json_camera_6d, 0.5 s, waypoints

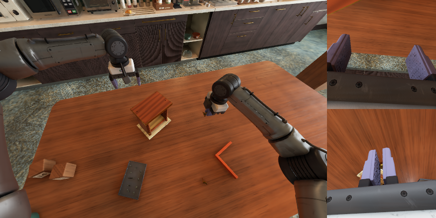R 232 15 549, 1 58 82, 14 81 -57, 9. L -170 -123 519, 0 57 82, -97 18 -13, 94. Base. Head 17 55. Camera 645, 0 -57 -82
{"right": {"position": [0.232, 0.015, 0.549], "rotation": [0.990, -0.119, 0.074, 0.140, 0.809, -0.571], "gripper": 0.009}, "left": {"position": [-0.170, -0.123, 0.519], "rotation": [0.224, 0.798, -0.560, -0.975, 0.181, -0.131], "gripper": 0.094}, "base": [0.000, 0.000, 0.000], "head": [0.299, 0.963]}

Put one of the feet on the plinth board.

{"right": {"position": [0.106, -0.040, 0.537], "rotation": [1.000, -0.001, -0.004, -0.001, 0.819, -0.573], "gripper": 0.006}, "left": {"position": [-0.170, -0.124, 0.518], "rotation": [0.225, 0.798, -0.559, -0.974, 0.184, -0.130], "gripper": 0.094}, "base": [0.000, 0.000, 0.000], "head": [0.302, 0.963]}
